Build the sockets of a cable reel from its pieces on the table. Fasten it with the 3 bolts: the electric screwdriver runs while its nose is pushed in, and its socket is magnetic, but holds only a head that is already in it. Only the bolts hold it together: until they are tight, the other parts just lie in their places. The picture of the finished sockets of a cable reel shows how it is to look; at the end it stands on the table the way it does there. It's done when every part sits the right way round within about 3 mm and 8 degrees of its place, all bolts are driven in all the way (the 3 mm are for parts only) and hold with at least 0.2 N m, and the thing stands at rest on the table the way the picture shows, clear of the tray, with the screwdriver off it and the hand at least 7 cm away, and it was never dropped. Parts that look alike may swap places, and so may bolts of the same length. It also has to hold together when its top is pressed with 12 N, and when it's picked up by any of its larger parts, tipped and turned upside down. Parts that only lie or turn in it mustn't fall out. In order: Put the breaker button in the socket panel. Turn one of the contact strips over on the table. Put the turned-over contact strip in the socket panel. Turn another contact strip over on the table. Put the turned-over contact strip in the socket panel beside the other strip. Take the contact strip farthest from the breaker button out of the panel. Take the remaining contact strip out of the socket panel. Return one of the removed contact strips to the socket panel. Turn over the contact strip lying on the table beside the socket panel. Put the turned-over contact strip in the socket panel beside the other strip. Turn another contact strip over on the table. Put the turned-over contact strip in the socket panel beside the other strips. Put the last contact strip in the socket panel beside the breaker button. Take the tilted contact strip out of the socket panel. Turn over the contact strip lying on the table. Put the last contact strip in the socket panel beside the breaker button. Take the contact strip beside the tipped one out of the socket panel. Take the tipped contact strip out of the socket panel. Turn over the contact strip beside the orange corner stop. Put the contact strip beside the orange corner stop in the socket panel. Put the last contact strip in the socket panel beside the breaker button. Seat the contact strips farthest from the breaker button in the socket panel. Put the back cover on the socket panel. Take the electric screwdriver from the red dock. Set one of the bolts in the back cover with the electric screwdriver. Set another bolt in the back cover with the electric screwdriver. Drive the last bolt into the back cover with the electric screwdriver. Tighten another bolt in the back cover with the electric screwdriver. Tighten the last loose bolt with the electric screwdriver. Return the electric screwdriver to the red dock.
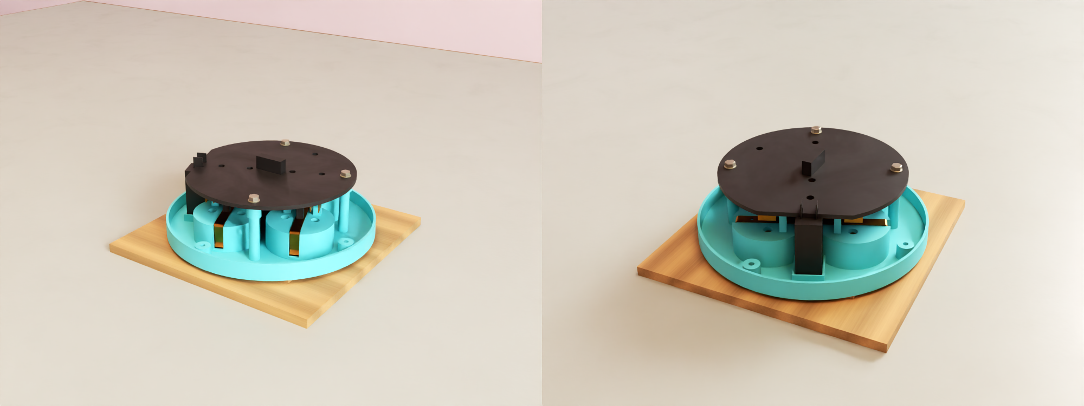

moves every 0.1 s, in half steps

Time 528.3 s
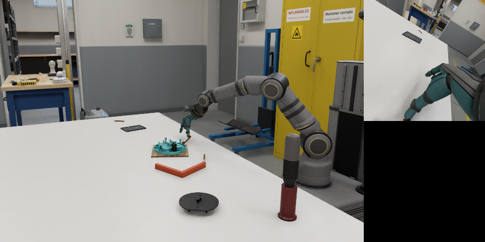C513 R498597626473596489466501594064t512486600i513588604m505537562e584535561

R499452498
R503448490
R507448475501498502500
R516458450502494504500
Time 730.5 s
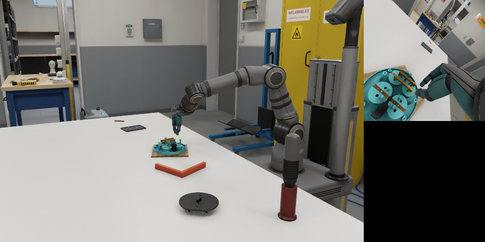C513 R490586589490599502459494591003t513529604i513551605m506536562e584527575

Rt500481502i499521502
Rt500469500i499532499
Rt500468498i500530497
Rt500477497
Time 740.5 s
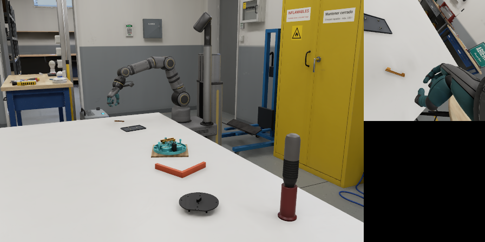C513 R396586729501600506441505419008t515525590i515554592m506537562e472527796

R520510412502432495500
R514524423502438495500
R508542445501450497500
R504550468499464498500
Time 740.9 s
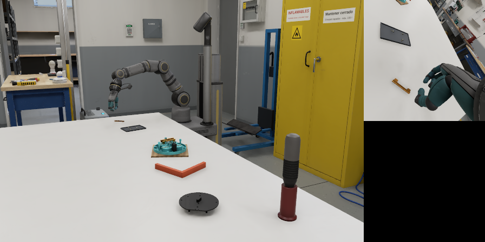C513 R398591717502600508472508404008t515525590i515554592m506537562e463533790

R503548486499478498500
R502532495499488498500
R500518500
R501506502500498500500
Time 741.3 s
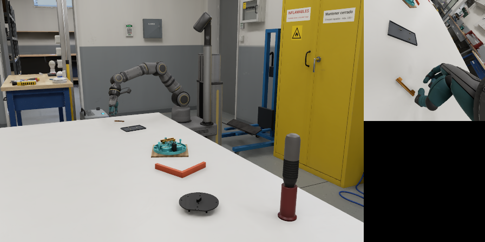C513 R399596716502600508479508403008t515525590i515554592m506537562e459536789

hold
hold
hold
hold
hold
R498500501
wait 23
R501500502
R500512506
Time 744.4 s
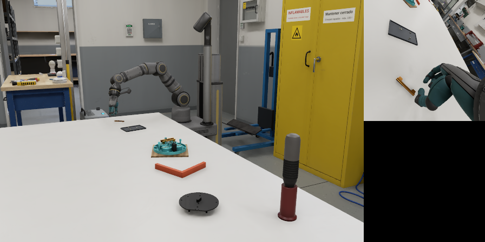C513 R399597716502600508479508403008t515525590i515554592m506537562e459536789

R502524510
R501538513
R501542513500502500500
R500540511
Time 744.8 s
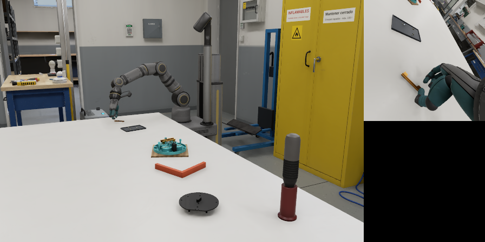C513 R399603718502600508479508403008t515525590i515554592m506537562e459535790

R499530507
R500518504
R499508503
hold
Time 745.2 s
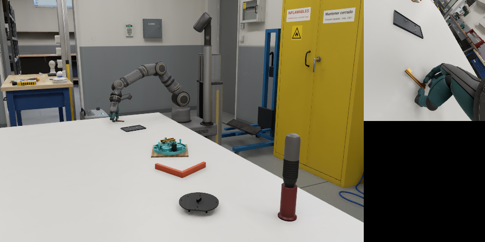C513 R399606718502600508479508403008t514525590i515554592m506537562e458536790

hold
hold
Ri499500500
hold
hold
hold
hold
R500500500
hold
hold
R500502500
hold
hold
hold
hold
hold
hold
Ri500500501
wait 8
Ri500501500
hold
hold
Ri500501501
hold
hold
hold
hold
hold
R499502503
R500502504
R500502506
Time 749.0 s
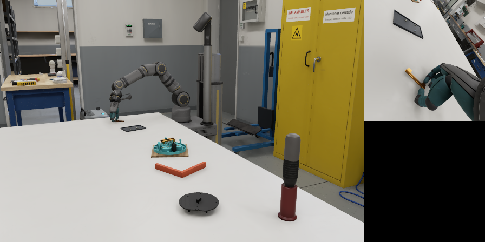C513 R399606718502600508479508403008t514525590i515554591m506537562e458536790

R501502508
R501502508
R501502508
R500500506
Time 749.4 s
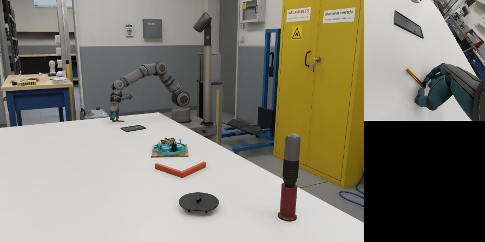C513 R399606719502600508479508403009t514525590i515555592m506537562e459535791

R500498506i499499501
hold
R500496506i500498501
hold
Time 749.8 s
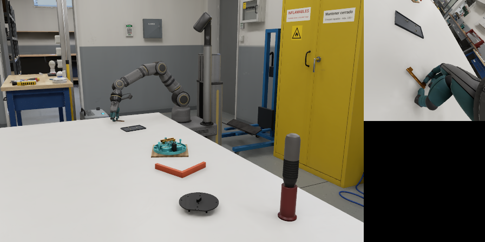C513 R399606720502600508479508403008t515525590i514554593m506537562e459535791

R500496506i500499500
R500494506i500500499
R500492506
R500492506
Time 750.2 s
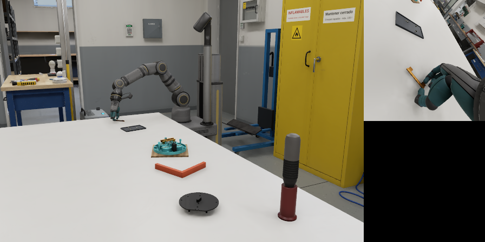C513 R399605721502600508479508403008t515525590i515554592m506537562e460534792

R500494506
R500496506
R500496506
R500496506
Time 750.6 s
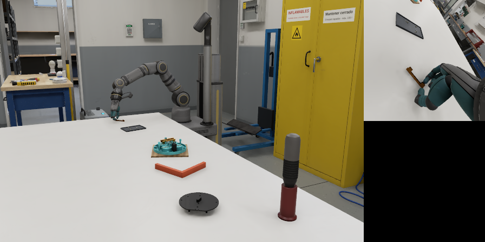C513 R399604722502600508479508403008t515525590i515554592m506537562e460534792

R500498506
R502498506
R502498506
R502498506
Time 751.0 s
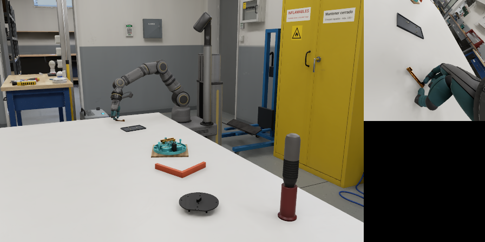C513 R400604723502600508479508403008t515525590i515554592m506537562e461533793

R500496504
R498484501499500503500
R497472497499500509500
R493462492502500516500
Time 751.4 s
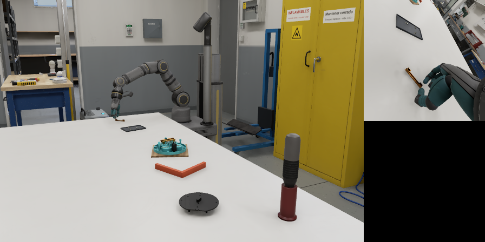C513 R399601723499600508478507403008t515525590i515554592m506537562e462533793

R491460489503500524500
R491466489503500524500
R493476492504500520500
R494486496503500512500
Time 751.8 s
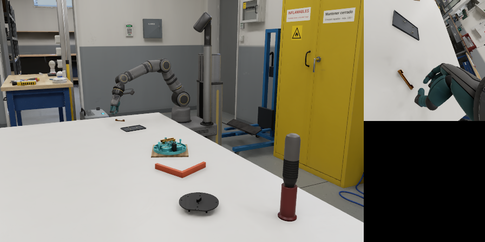C513 R398596721486599510477507403008t515525590i515554592m506537562e465531793

hold
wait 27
Ri500501500
Rt500496505i499505506
Rt500485512i498517512
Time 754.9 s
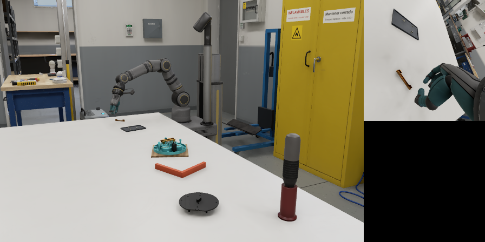C513 R397595721485598510477507403010t515524592i514555594m506537562e466531793

Rt500476513i498528511
Rt500473508i500525506
Rt499478501i501517499
Rt498488499
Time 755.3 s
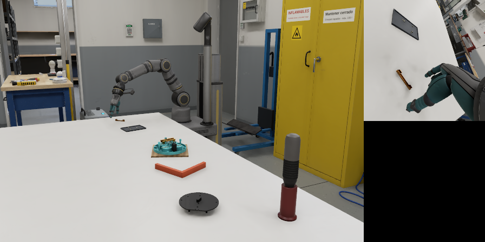C513 R397595721485598510477507403054t514495605i513586605m506537562e466531793

Ri500503499
hold
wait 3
Rt500508501i500490502
Rt500513501i500485502
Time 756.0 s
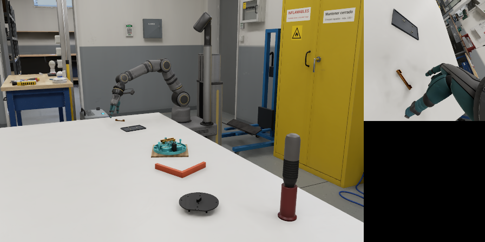C513 R397595721485598510477507403057t513492604i513586604m506537562e466531793

Rt500515501i500484501
Rt500512500i500488500
Rt500512500i500489500
Rt500512500i500488500
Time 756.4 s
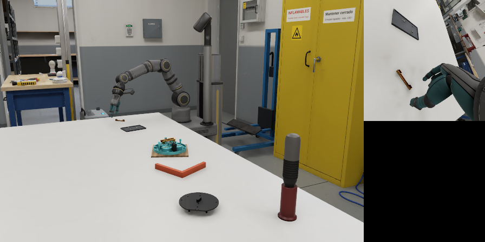C513 R397595721485598510477507403031t513509605i513568605m506537562e466531793

Rt500511500i500488500
Rt500509500i500489500
Rt500510500i500494500
Rt500501499i500497499
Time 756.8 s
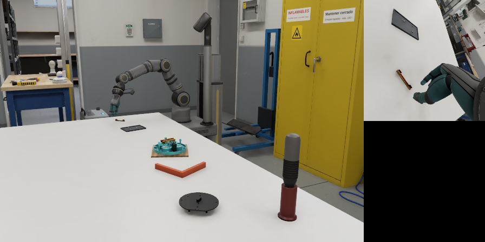C513 R397595721485598510477507403012t513521605i513555606m506537562e466531793

Rt501512497i502486496m500500499
Rt502524491i504475489m500500497
Rt504533483i507468481
Rt503524487i504480487m500500497
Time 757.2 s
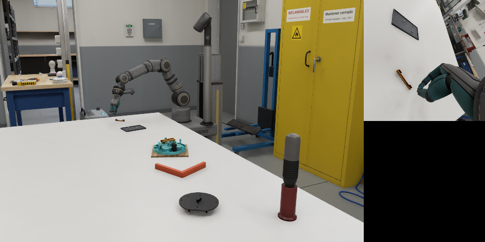C513 R397595721485598510477507403000t513534601i515540601m506537560e466531793

Rt500492503i497513504m500500502
hold
Ri498512504m500500502
Rm500500501
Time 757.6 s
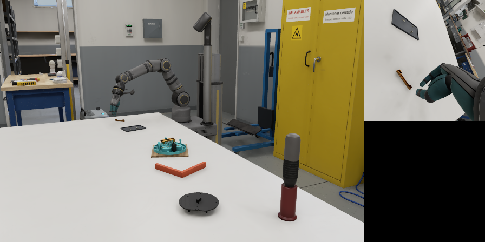C513 R397595721485598510477507403004t513527604i513551605m506537562e466531793

hold
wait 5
R502500499501500502500
R514504497501502508500t501506499i501494499m500500499
R527508493502504514500t501513496i502487496m500500497
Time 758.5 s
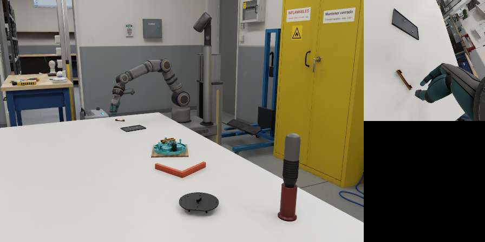C513 R398596721484598511477507403005t513527604i513551605m506537562e467530793

R543510489502508521500t502520493i503481493
R554512484504508526500t499496501i499505501m500500501
R558514483505510528500
R554516484505508528500
